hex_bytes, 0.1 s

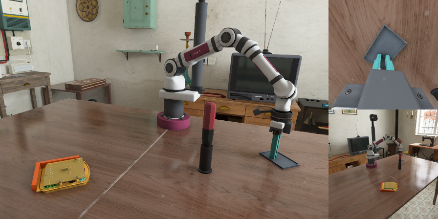R 418 401 739, 0 100 0, -65 0 -76, 12. Camera 416, 1 30 95, 100 -2 0

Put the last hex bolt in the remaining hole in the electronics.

800800800800800800FF8
